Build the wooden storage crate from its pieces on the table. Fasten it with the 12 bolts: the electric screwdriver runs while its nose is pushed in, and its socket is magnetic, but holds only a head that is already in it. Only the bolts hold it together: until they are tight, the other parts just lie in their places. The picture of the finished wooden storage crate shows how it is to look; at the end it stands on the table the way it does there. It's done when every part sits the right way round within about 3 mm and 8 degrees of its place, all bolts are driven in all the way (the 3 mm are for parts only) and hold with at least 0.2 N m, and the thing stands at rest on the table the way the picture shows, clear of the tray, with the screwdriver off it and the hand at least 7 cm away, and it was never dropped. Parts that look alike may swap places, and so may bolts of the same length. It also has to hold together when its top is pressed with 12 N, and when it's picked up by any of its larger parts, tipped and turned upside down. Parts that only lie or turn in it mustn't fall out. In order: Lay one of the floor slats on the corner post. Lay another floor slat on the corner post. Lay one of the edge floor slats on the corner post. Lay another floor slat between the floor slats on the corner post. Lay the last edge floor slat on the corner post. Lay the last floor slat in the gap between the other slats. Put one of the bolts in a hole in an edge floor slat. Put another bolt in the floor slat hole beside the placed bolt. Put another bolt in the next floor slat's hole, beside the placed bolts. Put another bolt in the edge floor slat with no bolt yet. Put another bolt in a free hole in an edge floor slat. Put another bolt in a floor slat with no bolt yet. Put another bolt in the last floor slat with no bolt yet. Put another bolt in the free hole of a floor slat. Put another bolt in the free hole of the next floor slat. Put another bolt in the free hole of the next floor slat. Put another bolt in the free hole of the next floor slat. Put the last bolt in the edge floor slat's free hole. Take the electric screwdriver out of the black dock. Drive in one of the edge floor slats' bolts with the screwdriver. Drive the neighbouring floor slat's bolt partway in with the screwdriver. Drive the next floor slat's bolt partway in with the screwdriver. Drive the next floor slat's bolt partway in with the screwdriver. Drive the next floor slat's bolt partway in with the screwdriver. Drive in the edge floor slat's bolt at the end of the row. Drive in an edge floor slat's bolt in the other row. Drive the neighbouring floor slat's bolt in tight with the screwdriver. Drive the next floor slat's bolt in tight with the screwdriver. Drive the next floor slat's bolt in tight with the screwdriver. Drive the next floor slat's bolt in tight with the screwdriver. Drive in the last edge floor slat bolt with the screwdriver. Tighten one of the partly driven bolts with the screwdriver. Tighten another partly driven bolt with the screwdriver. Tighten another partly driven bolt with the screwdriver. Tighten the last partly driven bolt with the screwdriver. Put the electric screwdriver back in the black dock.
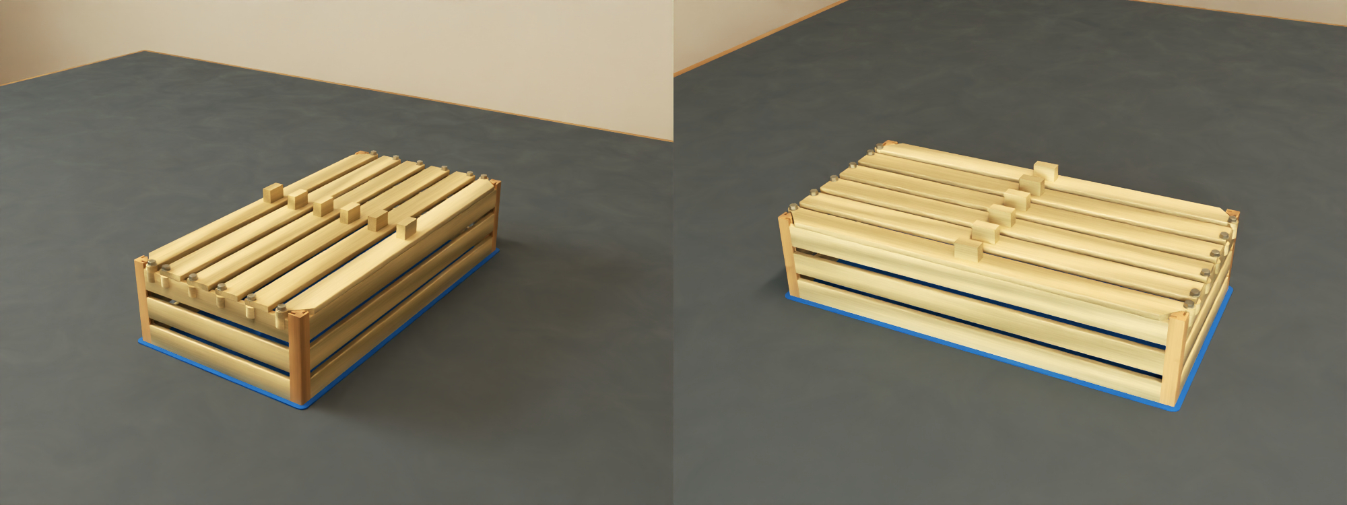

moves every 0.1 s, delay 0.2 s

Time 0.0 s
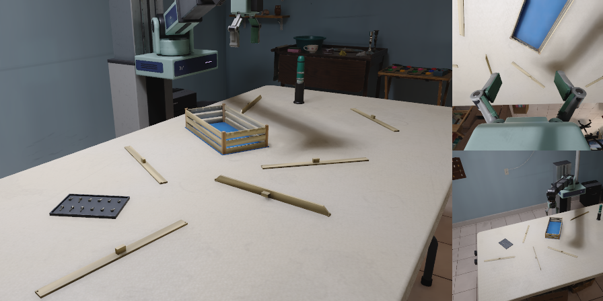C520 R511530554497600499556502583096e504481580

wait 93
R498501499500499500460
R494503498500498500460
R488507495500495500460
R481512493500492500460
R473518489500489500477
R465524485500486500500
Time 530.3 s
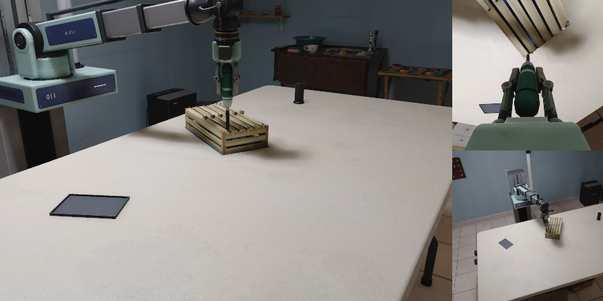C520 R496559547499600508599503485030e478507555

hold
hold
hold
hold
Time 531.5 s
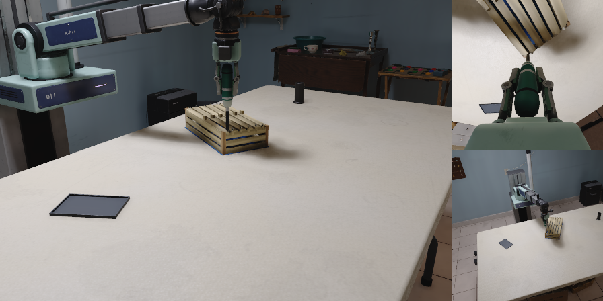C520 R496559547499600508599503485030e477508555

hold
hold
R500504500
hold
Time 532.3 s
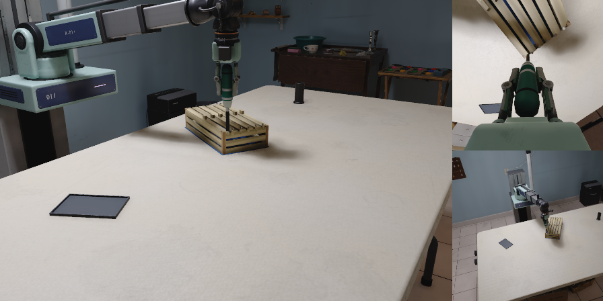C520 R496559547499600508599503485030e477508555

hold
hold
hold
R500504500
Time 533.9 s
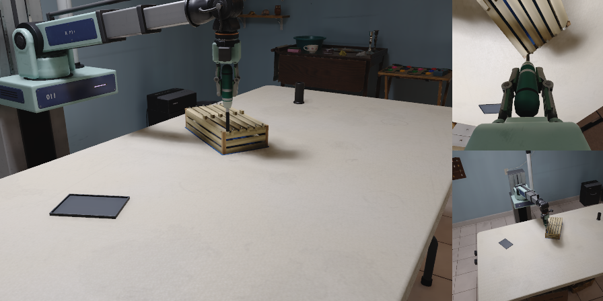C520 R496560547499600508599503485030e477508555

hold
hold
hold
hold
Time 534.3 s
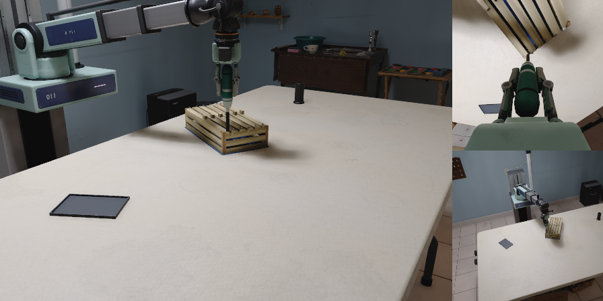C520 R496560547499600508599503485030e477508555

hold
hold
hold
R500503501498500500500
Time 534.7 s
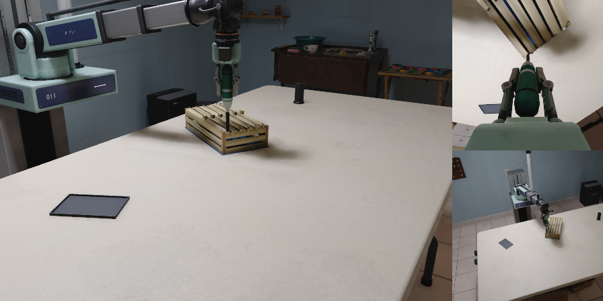C520 R496560547499600508599503485030e477508555

R498502508491500499500
R497501517484500497500
R495501523478500496500
R495503525476500496500
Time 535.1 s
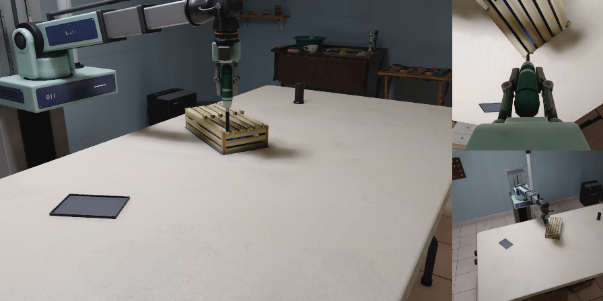C520 R496559550500600500599500485030e476508561

R495506525477500495500
R495507523478500496500
R496504516484500497500
R498500508
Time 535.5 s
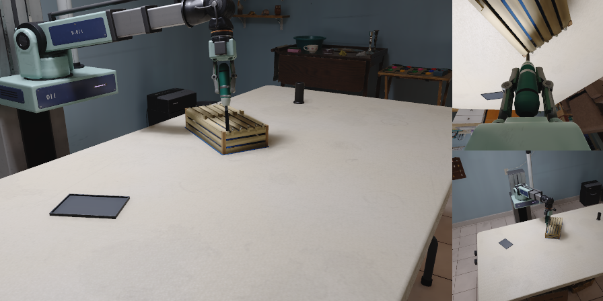C520 R494561558505596471599491486030e470512583

R500494499502500500500
R501489493508500502500
R504488491511501503500
R506489491511501504500
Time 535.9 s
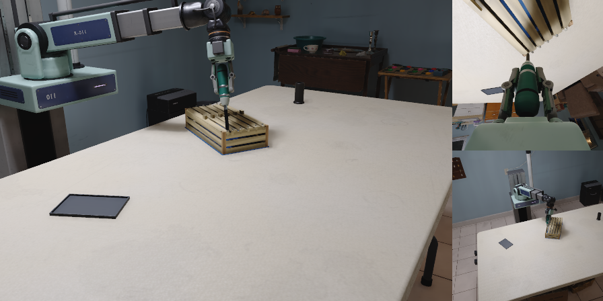C520 R494560559506595468598490486030e469511586

R509491489512501505500
R511491488513501506500
R513492487514501506500
R513494488514501506500
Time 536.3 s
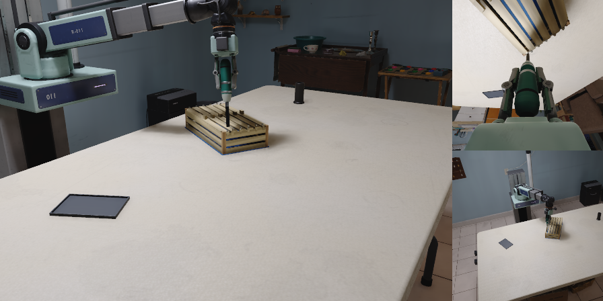C520 R496556556500598482599497484030e476506575

R512496490512501506500
R511497491511500506500
R510498492509500505500
R508499493508500504500
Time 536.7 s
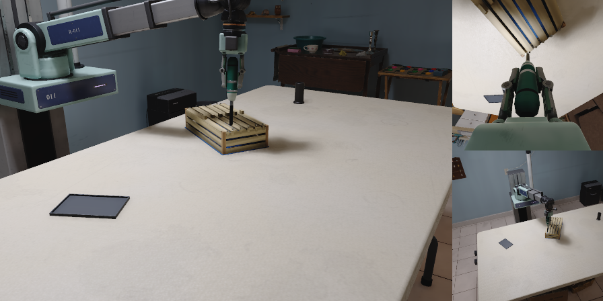C520 R501555552493600497598507483030e484504564

R506500494506500503500
R504501496504500502500
R502502498
R500503499501500500500
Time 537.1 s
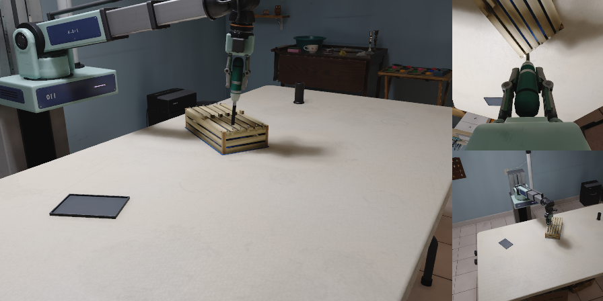C520 R503555549489599505598512484030e489504558

R499503500
R499502500
R499502500
hold
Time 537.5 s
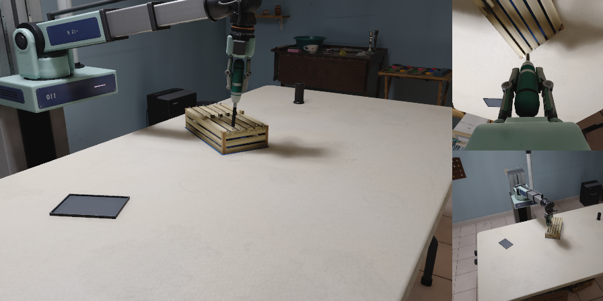C520 R503556549489599506598512484030e489505557

hold
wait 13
R500501500
R500503499
R500504499
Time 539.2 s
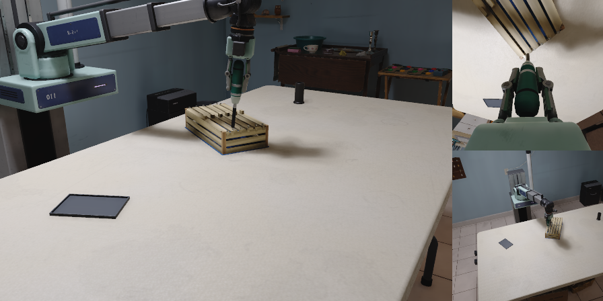C520 R503556549489599506598512484030e489506557

R500504500
R500504500
R500505501
R500504500
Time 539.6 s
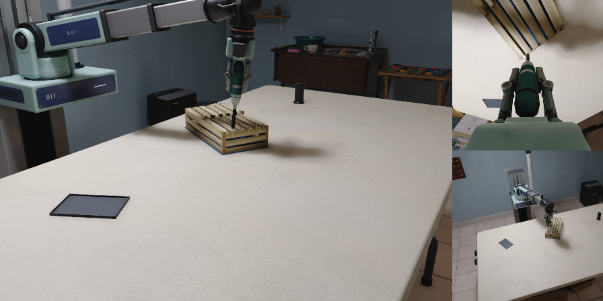C520 R503557549489599506598512484030e489506557

hold
R500501500
R499500500
R500500500
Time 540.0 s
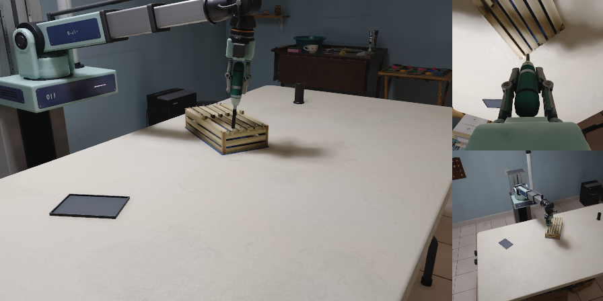C520 R503558549489599506598512484030e489507557

hold
hold
hold
R499501500
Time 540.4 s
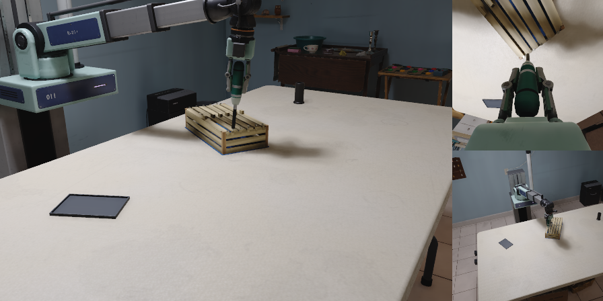C520 R503557549489599506598512484030e489506557

hold
hold
hold
R500499500
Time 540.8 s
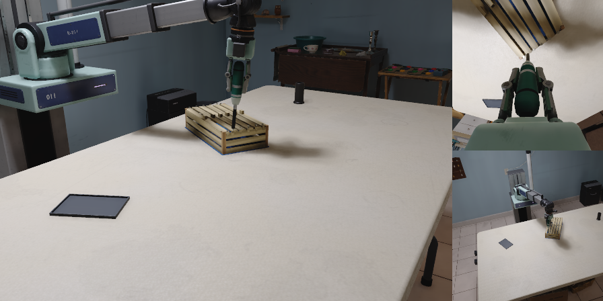C520 R503557549489599506598512484030e489506557

R500497500
R500494500
R501490500
R501487500
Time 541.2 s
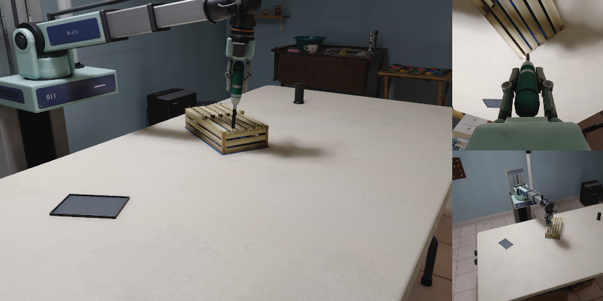C520 R503557549489599506598512484030e489506557

R501487500
R501488500
R501491500
R501494500
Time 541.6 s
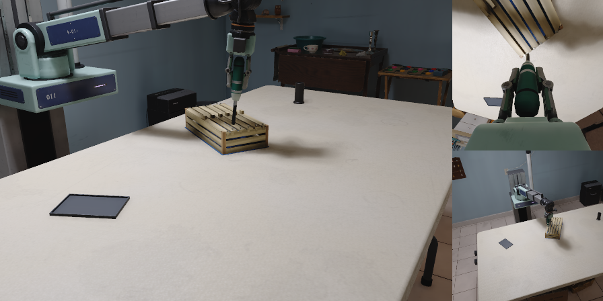C520 R503553549489599506598512484030e490502557

hold
hold
hold
hold
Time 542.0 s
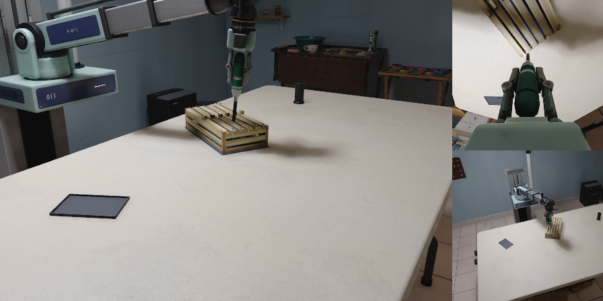C520 R504551549489599506598512484030e490501557

hold
hold
hold
hold
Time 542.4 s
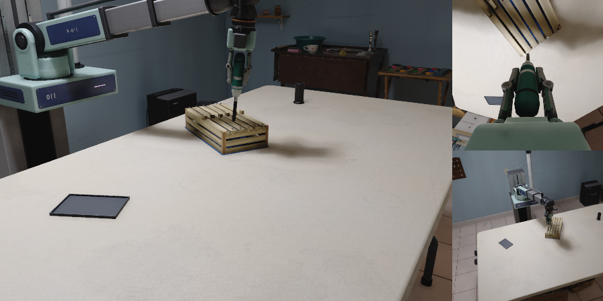C520 R504551549489599506598512484030e490501557

hold
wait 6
R498501501
R497503501500500498500
R496504501
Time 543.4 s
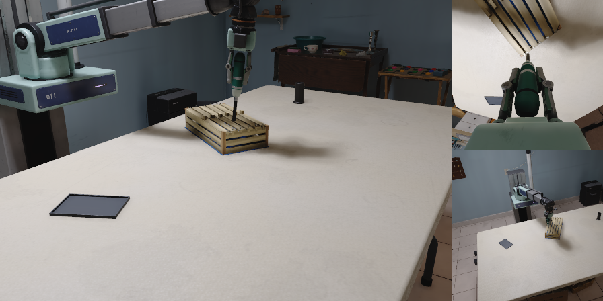C520 R504551549489599506598512484030e490501557

R496505501499500497500
R496505501499500497500
R496505500499500497500
R496504500499500497500
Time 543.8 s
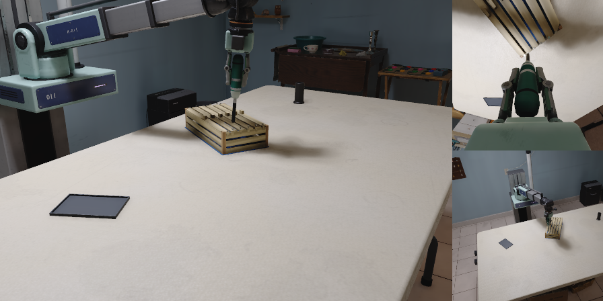C520 R502553549491599506598509484030e487503558

R496504500
R497505501500500498500
R499505500
hold
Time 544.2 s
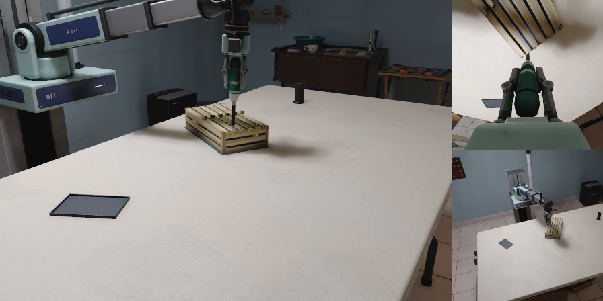C520 R501555549494600505599506484030e484504559

R500501500
hold
hold
hold
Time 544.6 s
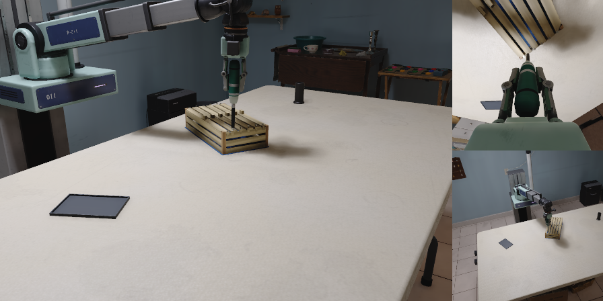C520 R501557549495600505599505484030e484505558

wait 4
R499499500
R499498499500500499500
R498497499501500498500
R498496498
R498496498501500498500
R498496499
R498497500
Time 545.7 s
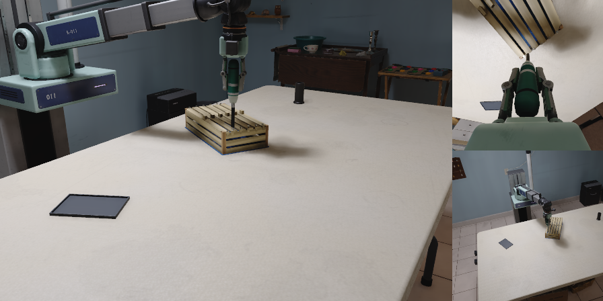C520 R500556549497600506599504484030e482505558

hold
hold
hold
hold
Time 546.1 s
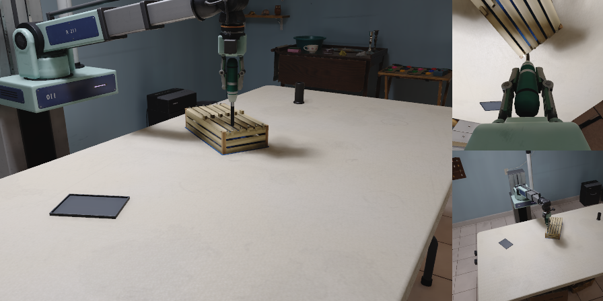C520 R500555549498600506599503484030e481504558

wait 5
R500500501
R500501501
R500502501
R500502500
R500502500
hold
hold
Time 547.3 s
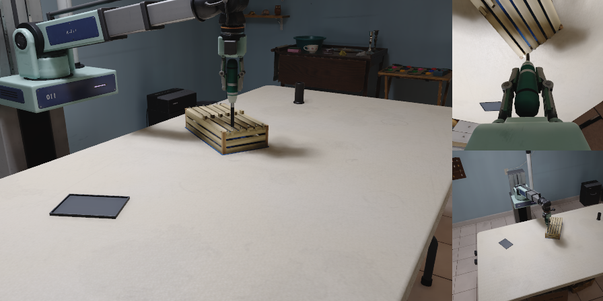C520 R500556549498600506599503484030e481505558

R500500500
R500501499
R500502499
R500502500
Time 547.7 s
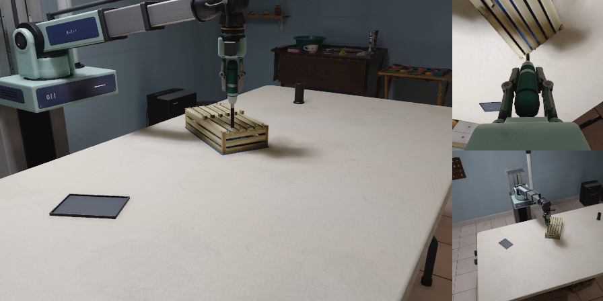C520 R500557549498600506599503484030e481506558

hold
hold
hold
hold
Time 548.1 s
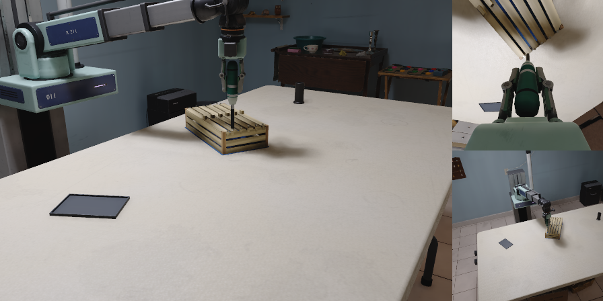C520 R500557549498600506599503484030e481506558

hold
hold
hold
hold
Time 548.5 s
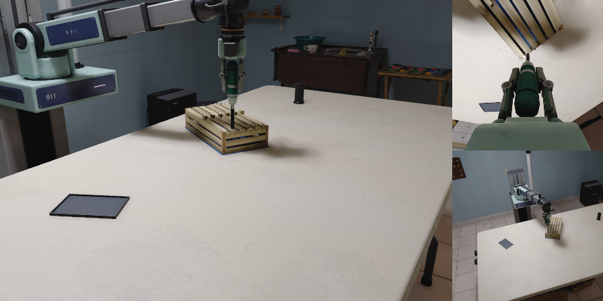C520 R500557549498600506599503484030e481506558

R500500500
hold
R499500500
R499501500
R499503500
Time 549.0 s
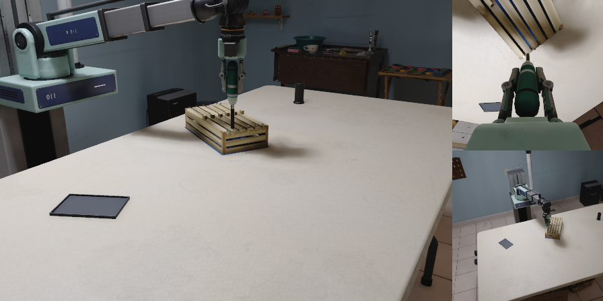C520 R500557549498600506599503484030e481506558

R499504500
R499505500
R499505500
R500505499
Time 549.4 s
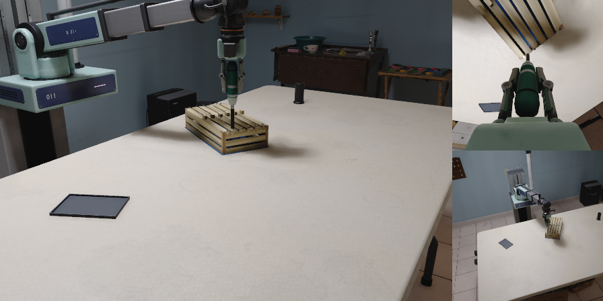C520 R500558549499600506599502484030e481506558

R501505500
hold
R500504500
hold
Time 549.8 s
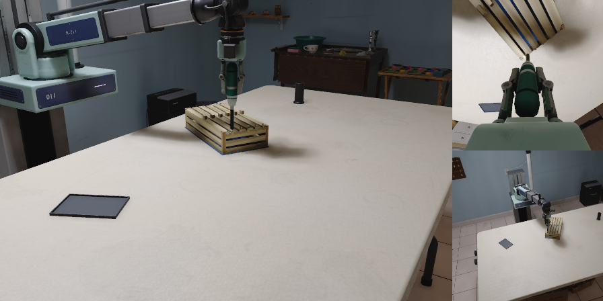C520 R499558549498600506599503484030e481507558

hold
hold
R500504500
hold
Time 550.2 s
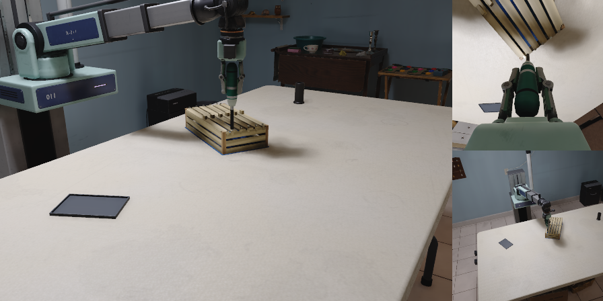C520 R499558549498600506599503484030e481507558

hold
R500504500
hold
R501505500
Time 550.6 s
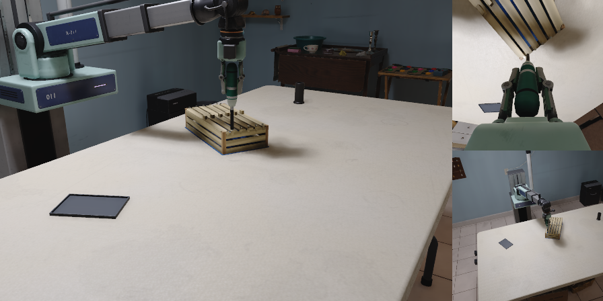C520 R499559549498600506599503484030e481507558

hold
hold
hold
R500504499
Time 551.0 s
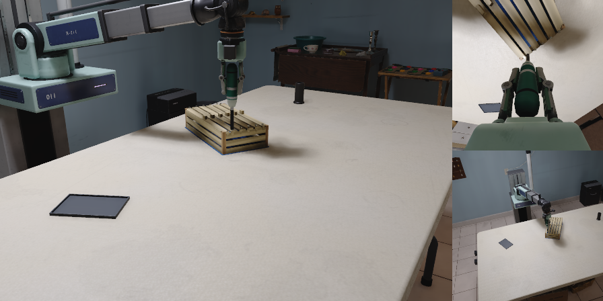C520 R499559549498600506599503484030e481507558

R500505500
hold
hold
hold
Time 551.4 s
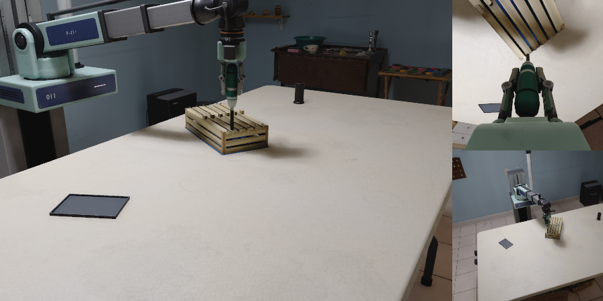C520 R499559549498600506599503484030e481508558

hold
hold
hold
hold
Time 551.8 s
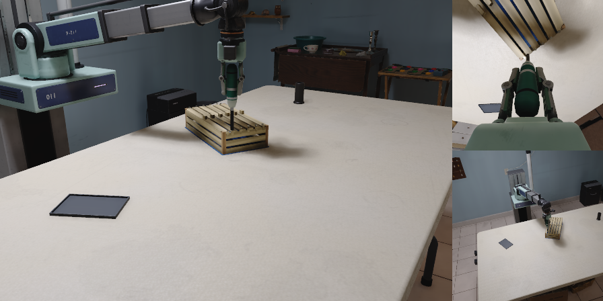C520 R499559549498600506599503484030e481508558

hold
hold
hold
hold
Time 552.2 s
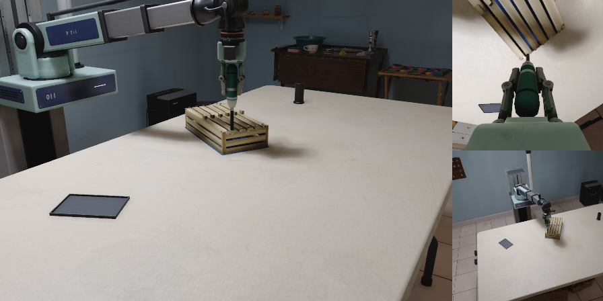C520 R499559549498600506599503484030e481508558

R500504500
hold
hold
hold
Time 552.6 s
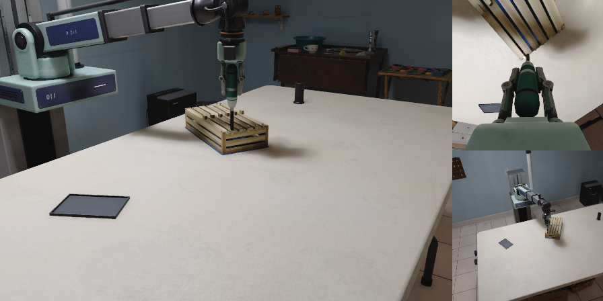C520 R499559549498600506599503484030e481508558

hold
hold
hold
hold
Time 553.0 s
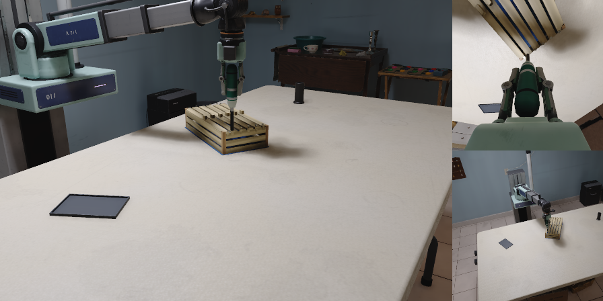C520 R499559549498600506599503484030e481508558

hold
hold
hold
R500504500500500500500
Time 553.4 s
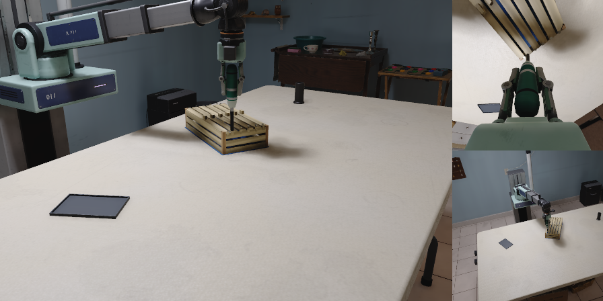C520 R499559549498600506599503484030e481508558

hold
hold
hold
R501503500
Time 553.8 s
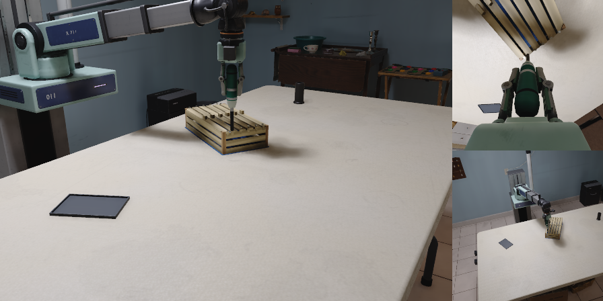C520 R499560549499600506599502484030e480508558

hold
hold
hold
hold
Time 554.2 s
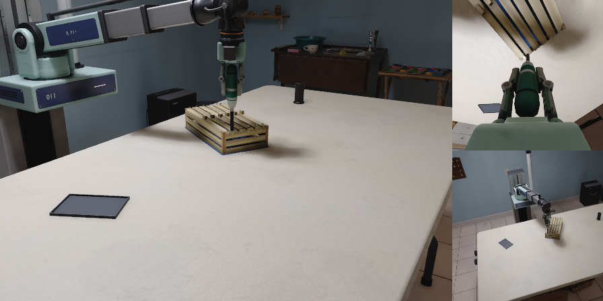C520 R499560549498600506599503485030e481508558

hold
hold
hold
hold
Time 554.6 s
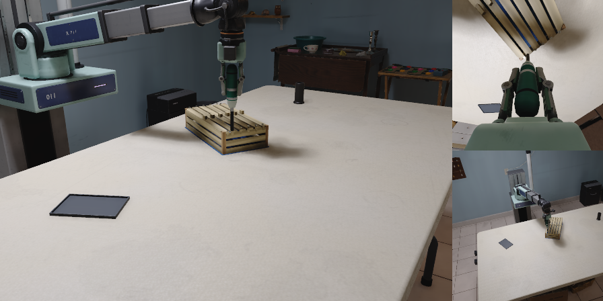C520 R499560549498600506599503485030e481508558

hold
hold
hold
hold
